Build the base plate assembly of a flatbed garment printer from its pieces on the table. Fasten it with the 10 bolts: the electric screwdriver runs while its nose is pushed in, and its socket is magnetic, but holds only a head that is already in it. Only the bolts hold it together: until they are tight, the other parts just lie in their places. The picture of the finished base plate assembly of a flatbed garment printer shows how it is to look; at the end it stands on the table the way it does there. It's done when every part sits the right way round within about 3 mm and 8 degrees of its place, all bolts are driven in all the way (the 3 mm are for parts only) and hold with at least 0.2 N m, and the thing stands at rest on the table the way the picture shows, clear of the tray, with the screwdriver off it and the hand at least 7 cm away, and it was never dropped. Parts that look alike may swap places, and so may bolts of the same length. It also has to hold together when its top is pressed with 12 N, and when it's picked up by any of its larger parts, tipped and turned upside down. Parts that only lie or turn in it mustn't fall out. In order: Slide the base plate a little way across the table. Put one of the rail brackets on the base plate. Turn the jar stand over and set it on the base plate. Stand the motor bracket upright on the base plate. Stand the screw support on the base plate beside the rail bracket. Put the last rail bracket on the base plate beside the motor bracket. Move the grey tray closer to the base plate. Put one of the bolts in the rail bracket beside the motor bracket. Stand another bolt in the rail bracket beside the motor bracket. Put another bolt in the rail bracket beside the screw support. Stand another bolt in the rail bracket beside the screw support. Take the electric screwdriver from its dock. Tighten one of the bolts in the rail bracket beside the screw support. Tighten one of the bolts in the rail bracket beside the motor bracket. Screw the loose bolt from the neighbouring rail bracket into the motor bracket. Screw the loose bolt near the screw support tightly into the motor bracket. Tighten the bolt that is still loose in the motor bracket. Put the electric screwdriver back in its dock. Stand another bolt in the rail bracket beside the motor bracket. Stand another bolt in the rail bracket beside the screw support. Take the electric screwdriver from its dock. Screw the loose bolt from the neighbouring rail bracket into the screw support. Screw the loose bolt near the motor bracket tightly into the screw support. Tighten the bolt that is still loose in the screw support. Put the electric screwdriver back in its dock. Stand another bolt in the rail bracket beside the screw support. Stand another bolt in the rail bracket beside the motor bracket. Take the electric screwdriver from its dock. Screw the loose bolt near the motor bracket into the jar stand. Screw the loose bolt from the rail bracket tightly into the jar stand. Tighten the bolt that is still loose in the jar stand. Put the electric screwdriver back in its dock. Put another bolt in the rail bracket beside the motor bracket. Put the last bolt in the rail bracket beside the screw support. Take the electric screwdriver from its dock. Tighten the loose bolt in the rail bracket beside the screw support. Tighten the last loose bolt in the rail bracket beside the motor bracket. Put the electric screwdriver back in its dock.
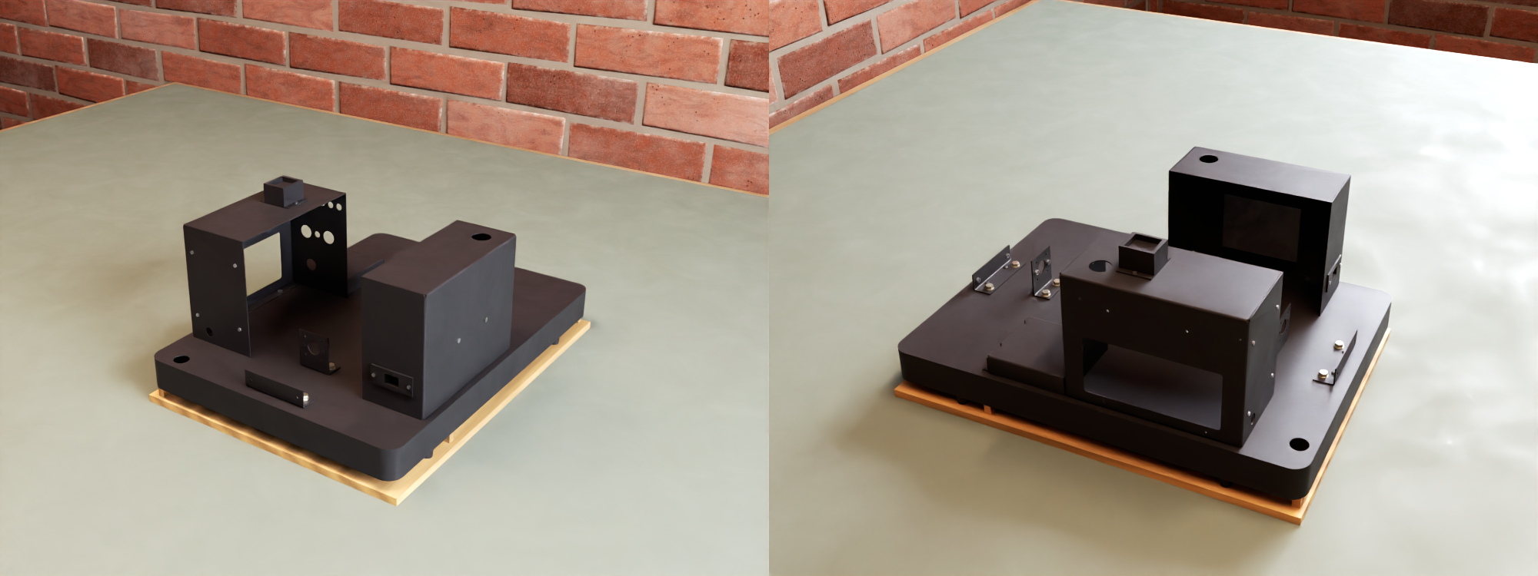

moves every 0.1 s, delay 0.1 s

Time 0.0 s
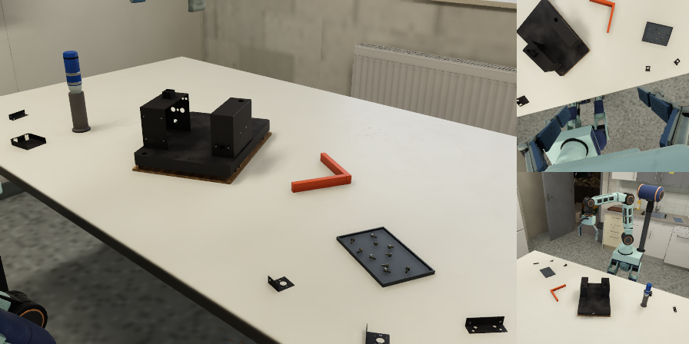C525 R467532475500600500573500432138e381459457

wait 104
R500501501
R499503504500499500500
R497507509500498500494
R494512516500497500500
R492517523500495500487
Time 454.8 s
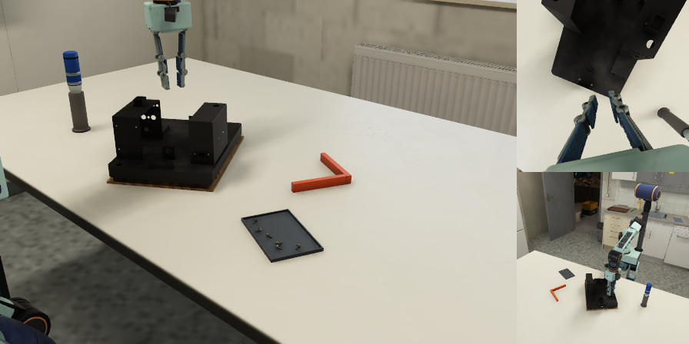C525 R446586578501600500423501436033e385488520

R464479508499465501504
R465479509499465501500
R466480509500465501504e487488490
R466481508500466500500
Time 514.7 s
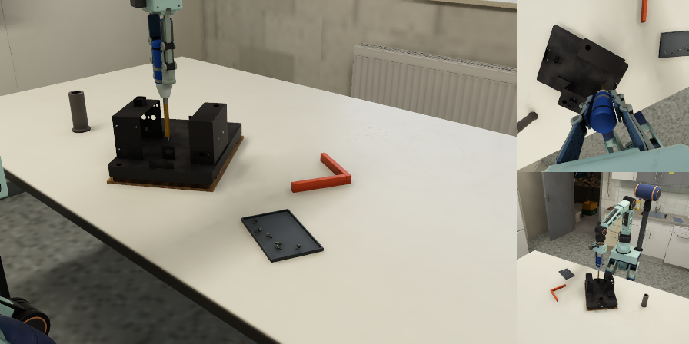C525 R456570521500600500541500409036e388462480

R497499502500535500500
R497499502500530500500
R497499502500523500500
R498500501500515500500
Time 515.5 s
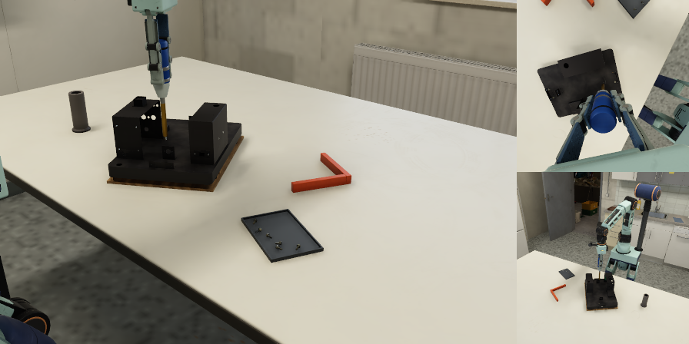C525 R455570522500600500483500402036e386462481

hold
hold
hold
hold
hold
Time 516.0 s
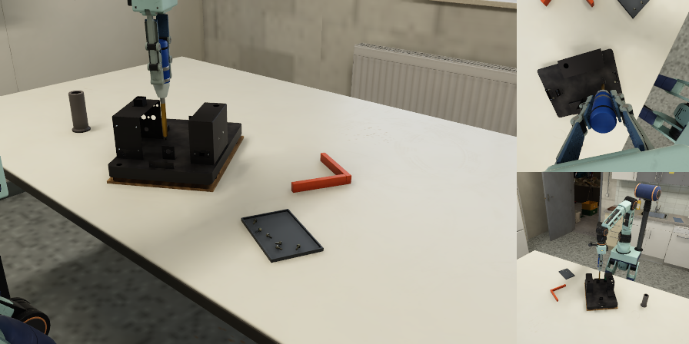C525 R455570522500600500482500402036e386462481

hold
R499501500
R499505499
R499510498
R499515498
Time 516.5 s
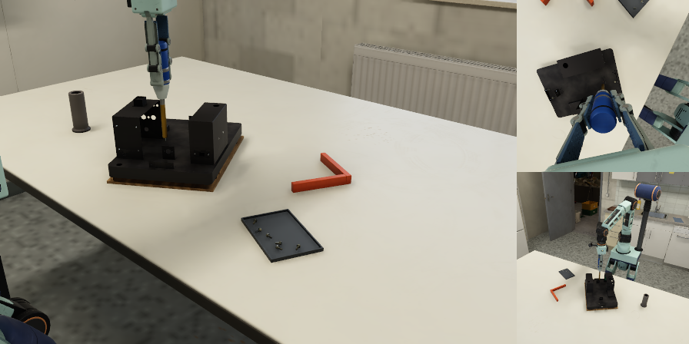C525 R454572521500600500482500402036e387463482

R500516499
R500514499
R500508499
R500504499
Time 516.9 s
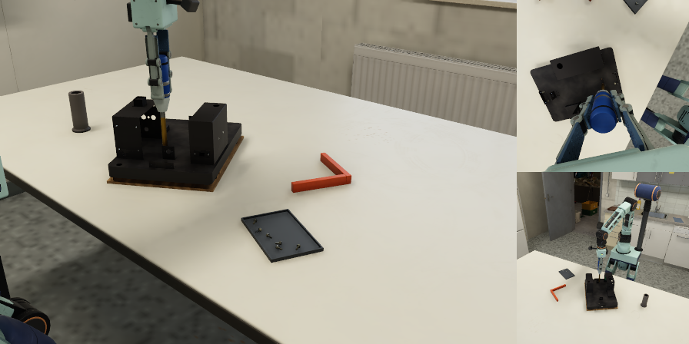C525 R454579521500600500482500402036e388464484

hold
hold
hold
hold
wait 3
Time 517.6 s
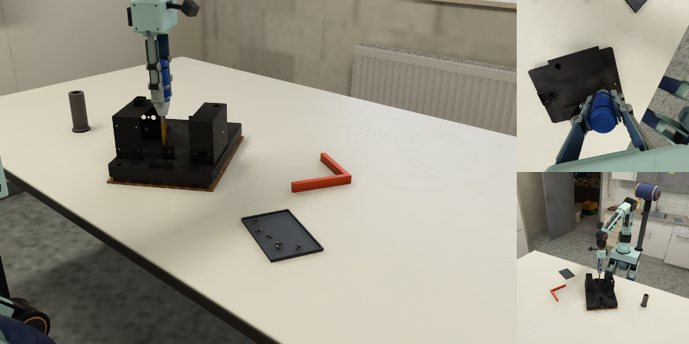C525 R454579521500600500482500402036e388464485

R500499501
hold
R499499501
hold
hold
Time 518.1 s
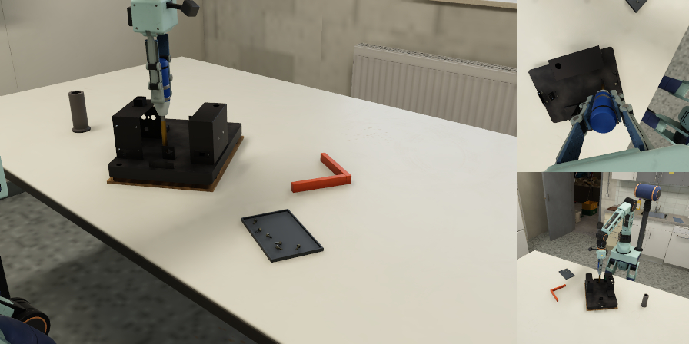C525 R454579521500600500482500402036e388464485

hold
hold
hold
hold
hold
R501498500
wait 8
R500500500
R500502500
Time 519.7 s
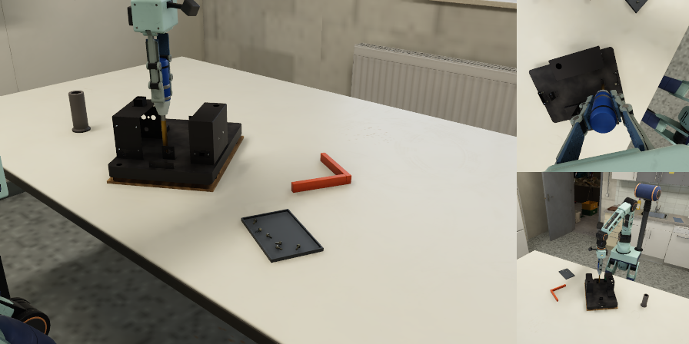C525 R454579521500600500482500402036e388464485

R499503500e498504501
hold
hold
hold
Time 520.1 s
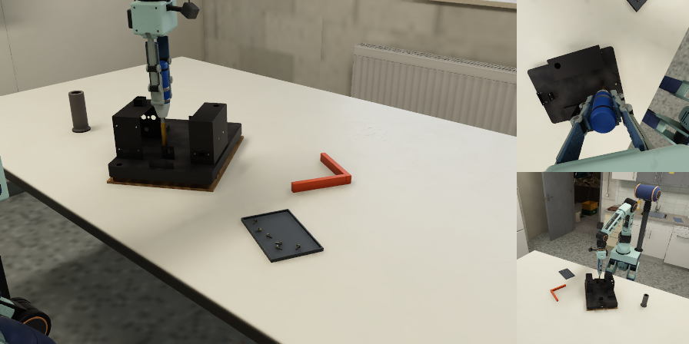C525 R454580521500600500482500402036e388465485

hold
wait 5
R500500500
hold
hold
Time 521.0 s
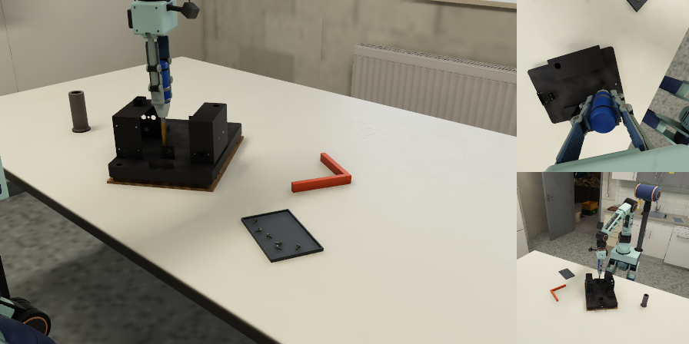C525 R454581521500600500482500402036e388465485

hold
hold
hold
hold
hold
hold
hold
hold
R500498499
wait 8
R500500500
R500502500
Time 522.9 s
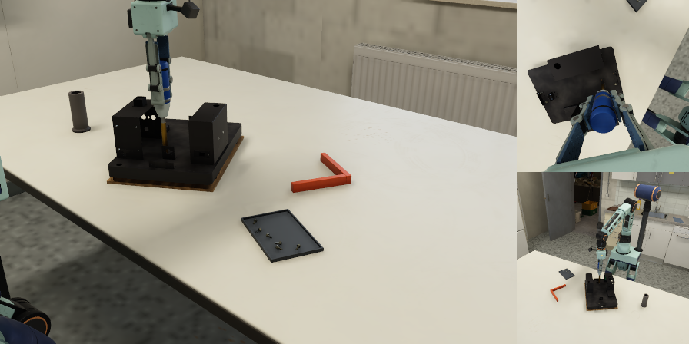C525 R454580521500600500482500402036e388465485

R500503500e499504500
hold
hold
hold
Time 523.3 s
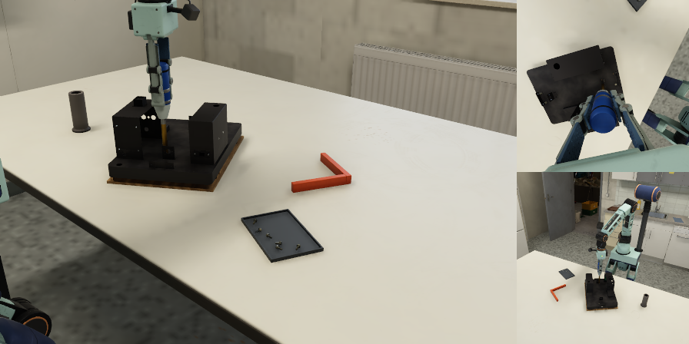C525 R454581521500600500482500402036e388466485

hold
hold
hold
hold
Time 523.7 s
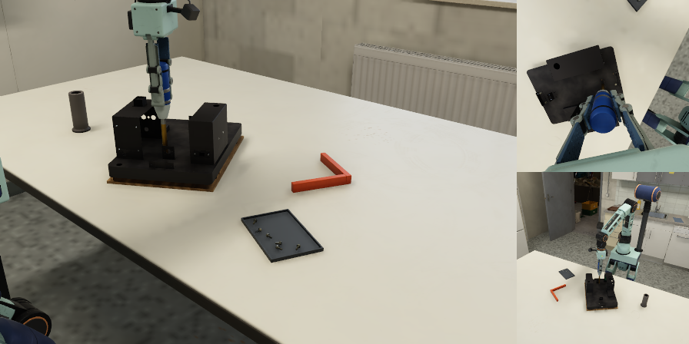C525 R454581521500600500482500402036e388466485

R500501500
R500502500
R500503500
R500504500
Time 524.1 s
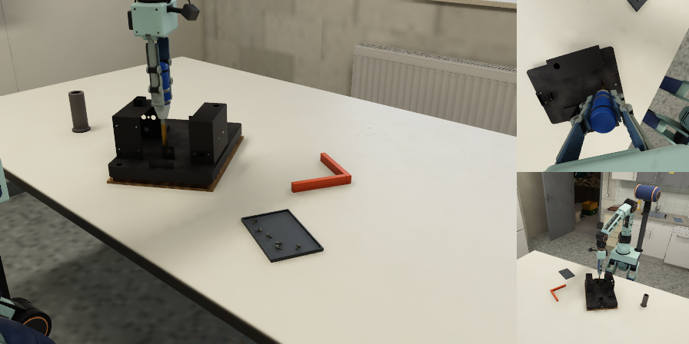C525 R454581521500600500482500402036e388466485

hold
R500503500
hold
hold
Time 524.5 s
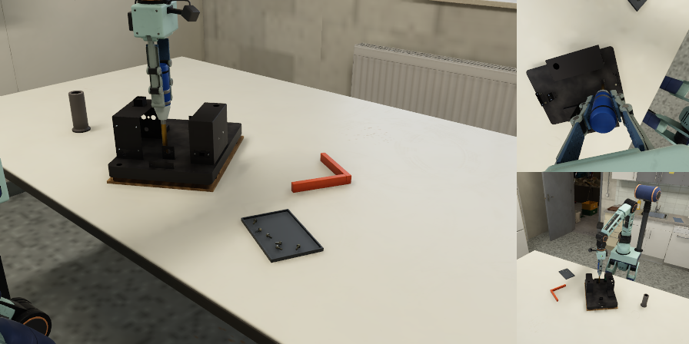C525 R454582521500600500482500402036e388466486

hold
hold
hold
hold
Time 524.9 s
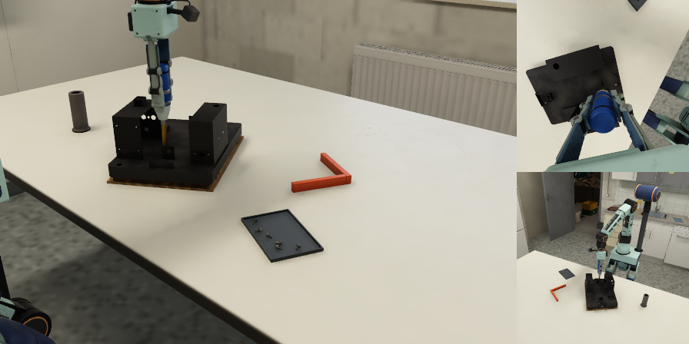C525 R454582521500600500482500402036e388466486

hold
hold
hold
hold
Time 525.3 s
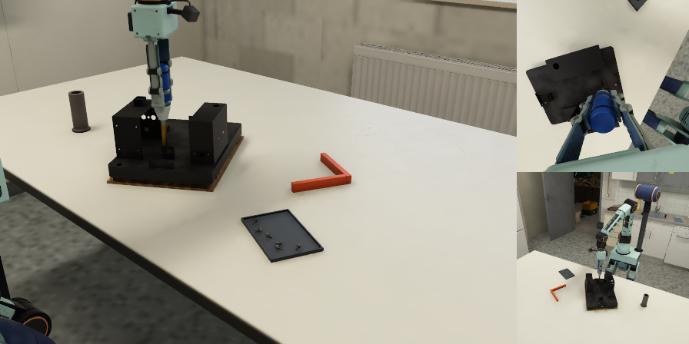C525 R454582521500600500482500402036e388466486

hold
hold
R500498500
R500495500e500493500
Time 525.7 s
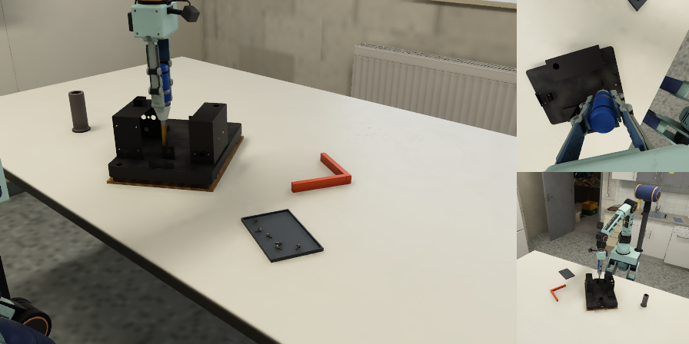C525 R454582521500600500482500402036e388466485

R500494500
hold
hold
hold
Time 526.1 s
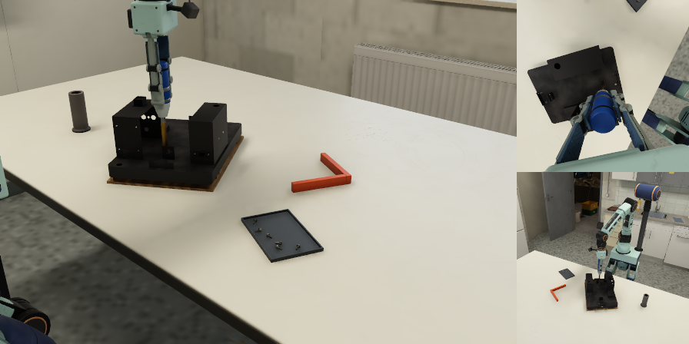C525 R454580521500600500482500402036e388465486

hold
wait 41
R500496500
R500492500
R501488502
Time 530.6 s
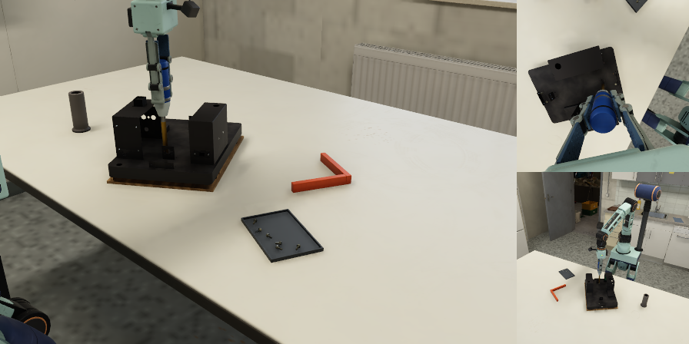C525 R454578521500600500482500402036e388464485

R503485508
R507484518
R510487528
R513491538
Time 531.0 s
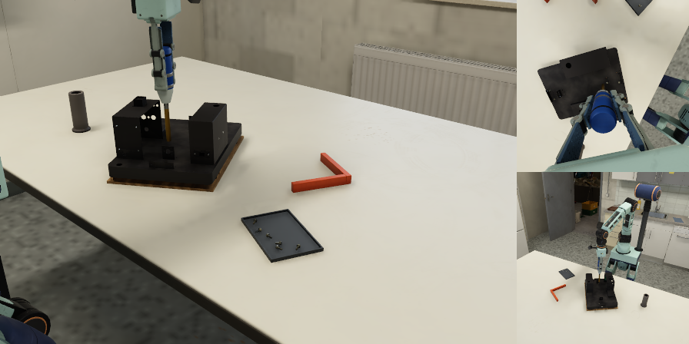C525 R457573528500600500482500402036e389466488

R516496544
R518498547
R518499548
R518499548
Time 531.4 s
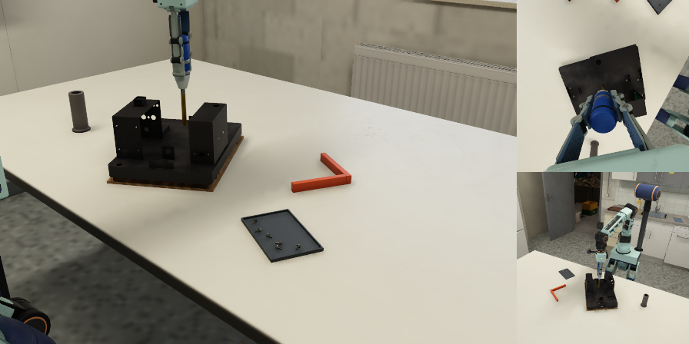C525 R465572551499600499482499402036e395475502

R518500549
R517501546
R516500541
R513499532
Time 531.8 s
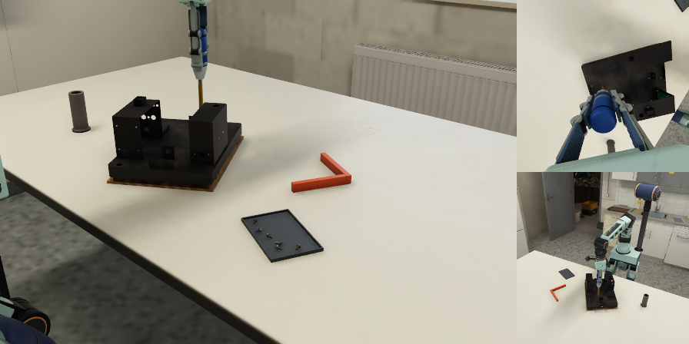C525 R472572571500600499482499402036e405490514

R509500520
R504500510
hold
R501498501
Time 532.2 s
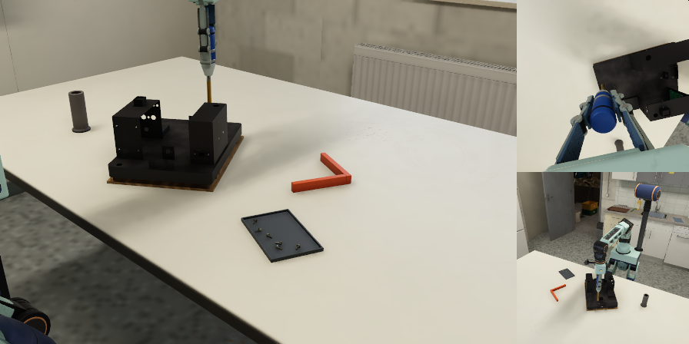C525 R474573575500600500482500402036e408495517

hold
hold
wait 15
R499499500
R497501500
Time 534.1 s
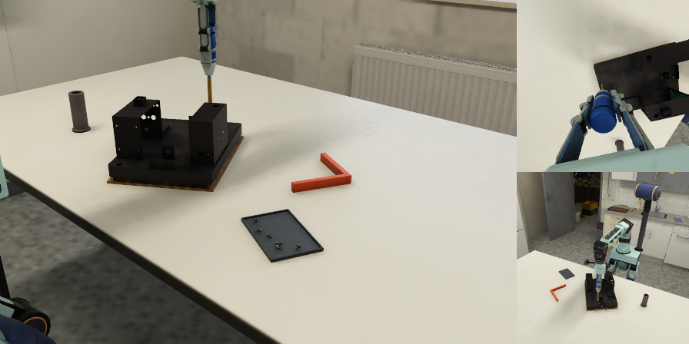C525 R474573575500600500482500402036e408495517

R496503500
R494506501
R493510501
R495512501
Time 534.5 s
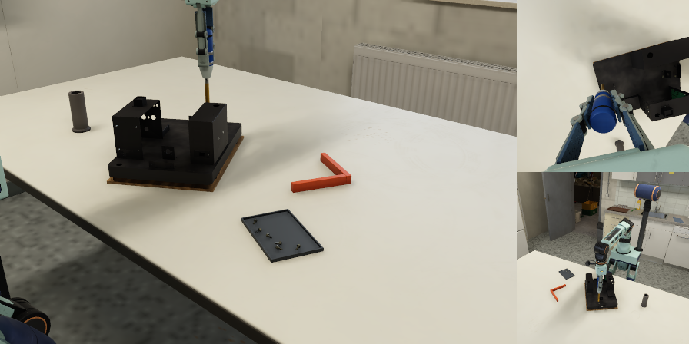C525 R472576575500600500482500402036e407494517

R498511501
R499507501
R499503500
hold
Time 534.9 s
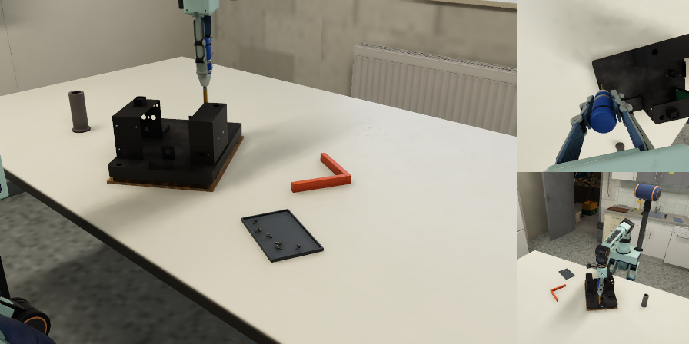C525 R471580575500600500482500402036e406495518

hold
R500499500
hold
hold
hold
hold
R500499499
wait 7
R500500499
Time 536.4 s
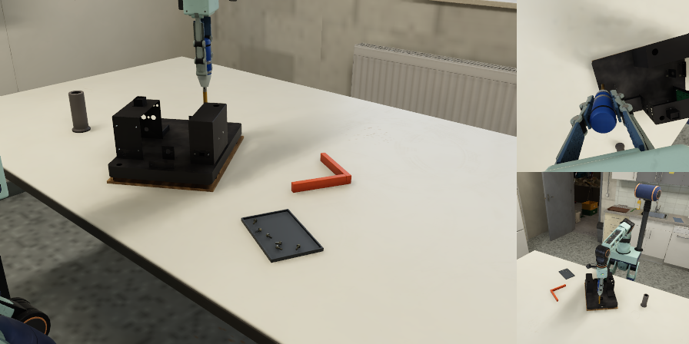C525 R471580575500600500482500402036e406495518

R500502499
R500503500e497504502
R500502500
hold
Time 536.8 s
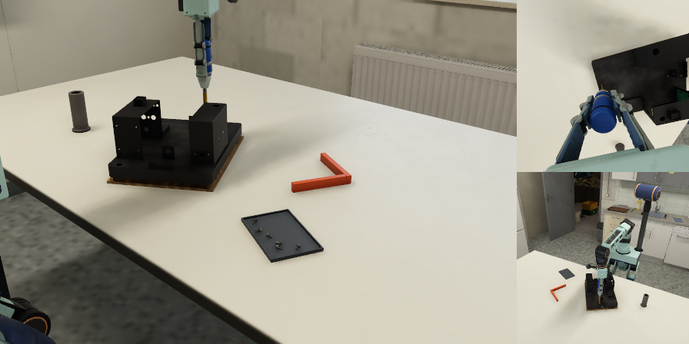C525 R471581575500600501482501402036e406496518

hold
hold
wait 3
R500500500
R500498500
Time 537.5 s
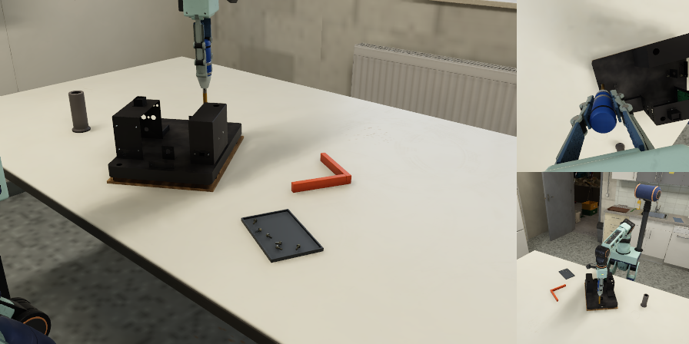C525 R471581575500600501482501402036e406496518

hold
R501498499
hold
R500499499
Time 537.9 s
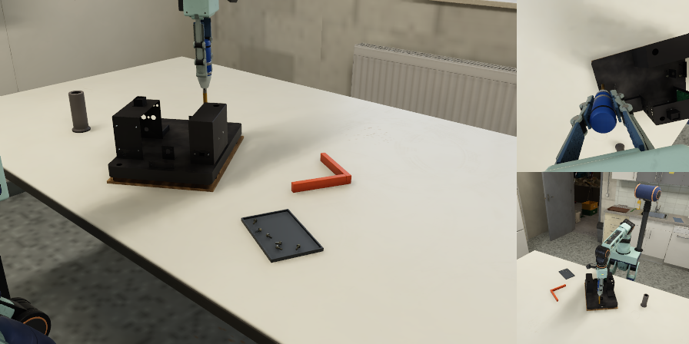C525 R471580575500600500482500402036e406496518

R500500500
R500502500
hold
hold
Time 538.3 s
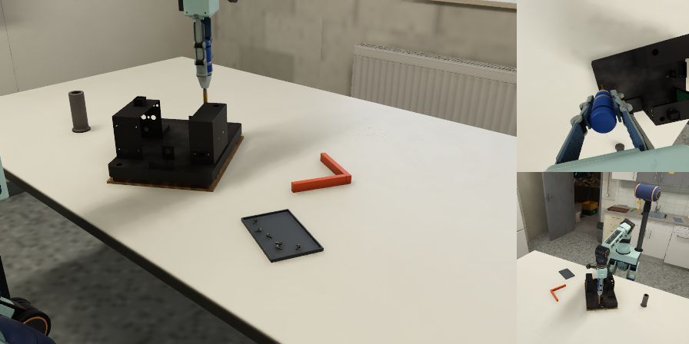C525 R471581575500600501482501402036e406496518

hold
hold
hold
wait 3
R500502500
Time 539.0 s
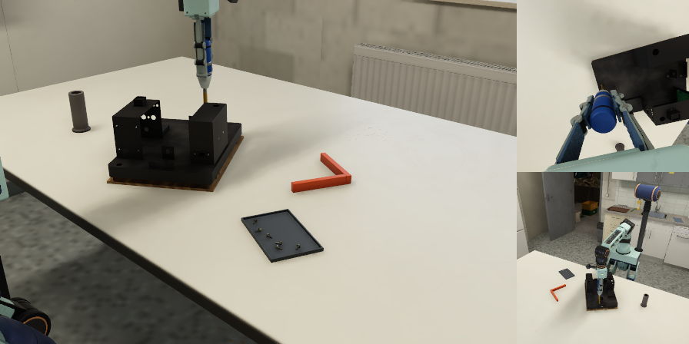C525 R471580575500600501482501402036e406496518

R500504500
R500505499
hold
hold
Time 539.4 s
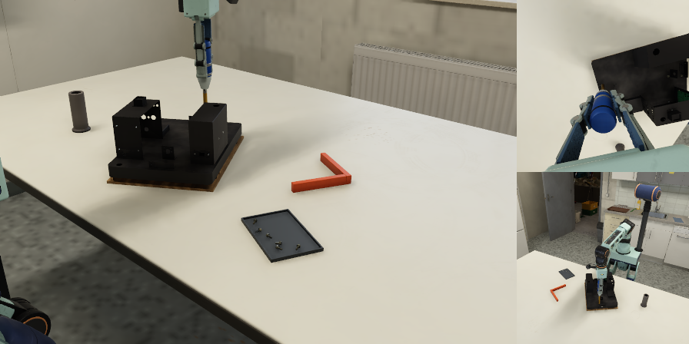C525 R471581575500600501482501402036e406496518

hold
hold
hold
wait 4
R501504500
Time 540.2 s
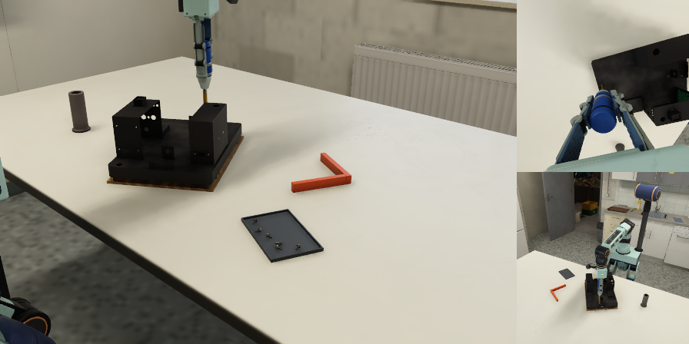C525 R471581575500600501482501402036e406496518

hold
hold
hold
hold
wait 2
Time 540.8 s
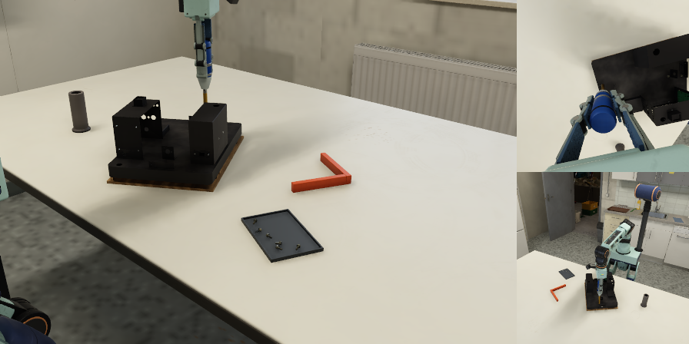C525 R471581575500600501482501402036e406496518

hold
hold
hold
hold
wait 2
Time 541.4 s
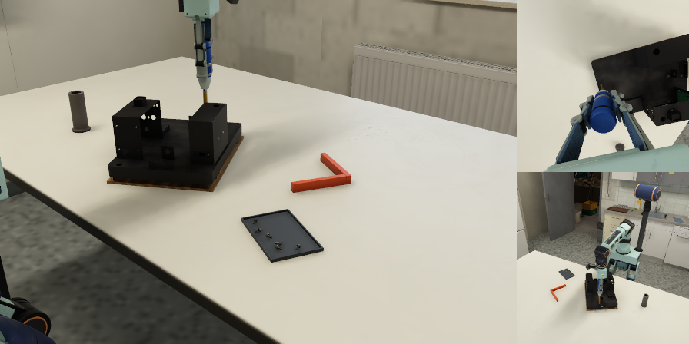C525 R471581575500600501482501402036e406496518

hold
hold
hold
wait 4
R500501499
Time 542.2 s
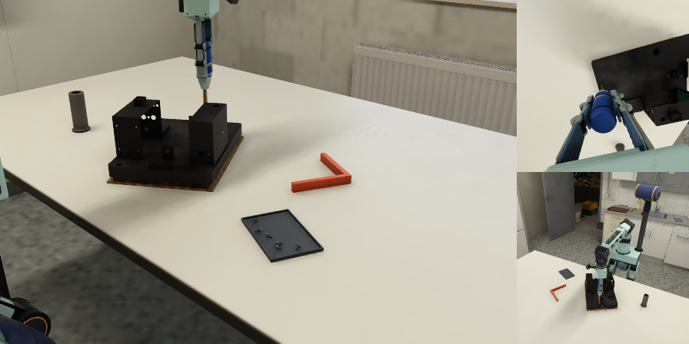C525 R471581575500600501482501402036e406496518

R500497499e498494501
R500494499
R501495500
hold
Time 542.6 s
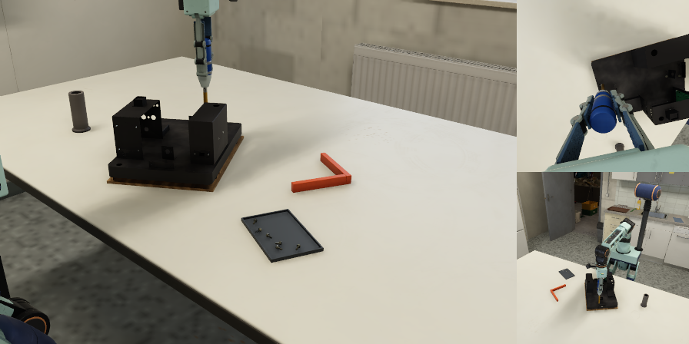C525 R472580575500600500482500402036e406494518

hold
R500498500
hold
hold
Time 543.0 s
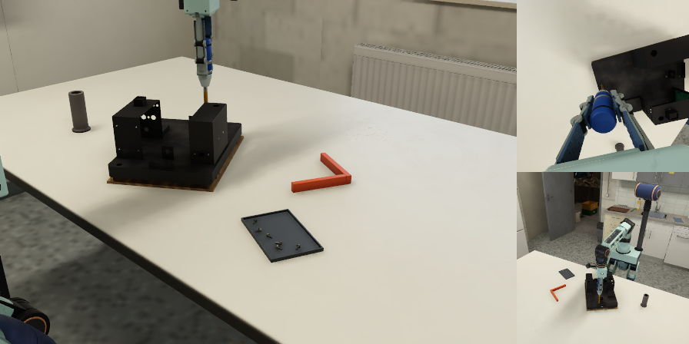C525 R472579575500600500482500402036e406494518

R500498500
R500495500
R501491500
R503487499
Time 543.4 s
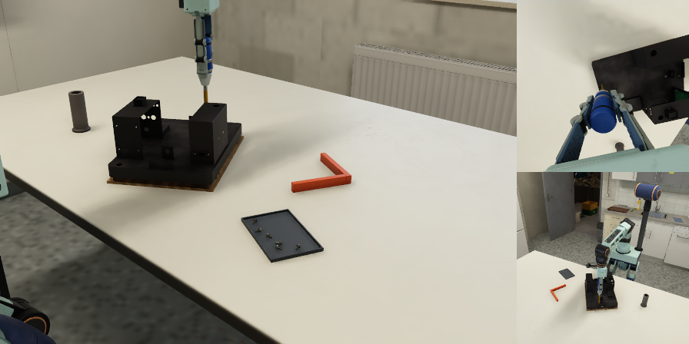C525 R472577575500600500482500402036e406494518

R506486499
R506487499
R505490499
R503494500
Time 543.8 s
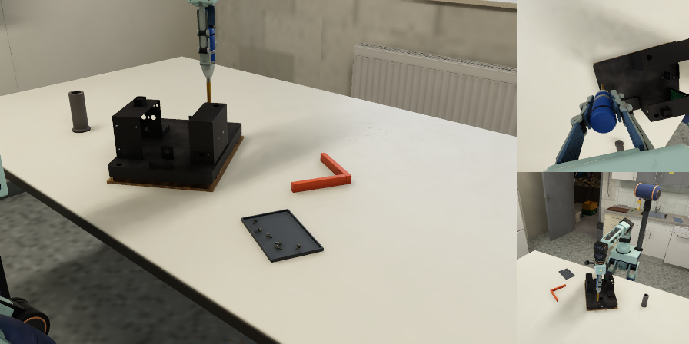C525 R474572574500600500482500402036e408494517

hold
R500499500
hold
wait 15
R498501500
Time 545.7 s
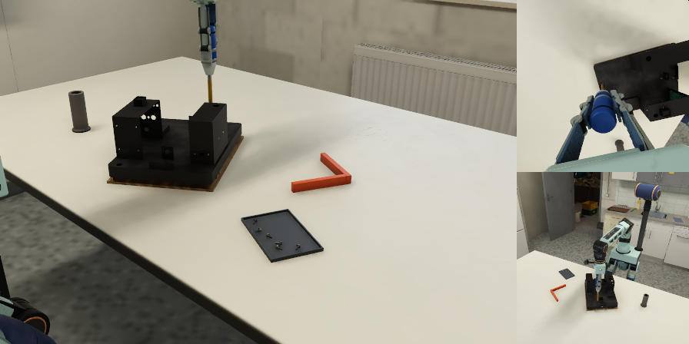C525 R475572574500600500482500402036e408495517

R495503501
R493507502
R493511501
R495513501
